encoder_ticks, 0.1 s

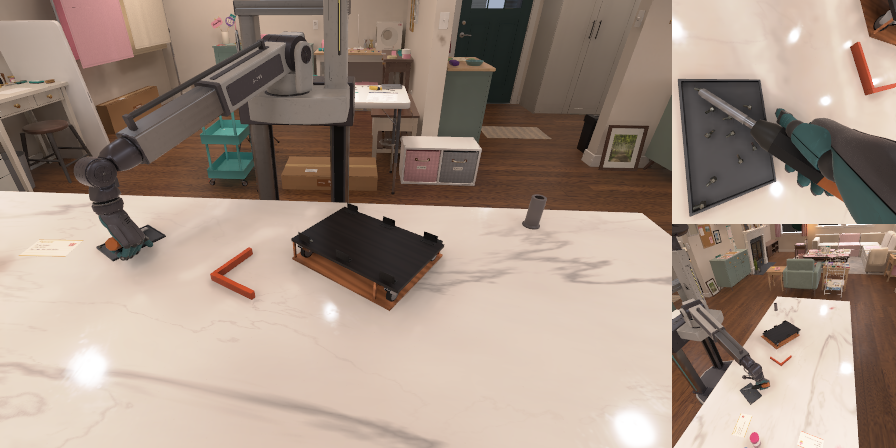R joints 27 76 250 8 -73 -127, 692 -332 13, 17 -52 -84, -5 85 -53, 0, tips 65 96 79, 21 40 85, 5 32 79, -11 31 75, -28 38 72. Torso joints 685. Base. Camera 1412 296 573, -85 -8 -52, -9 100 -1
2355,2907,250,2139,1212,602,0,65,96,79,21,40,85,5,32,79,-11,31,75,-28,38,72,685,0,0,2048

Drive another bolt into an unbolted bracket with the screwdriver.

2358,2907,245,2141,1207,589,0,64,95,80,21,39,79,5,32,72,-11,32,69,-28,37,70,685,0,0,2048
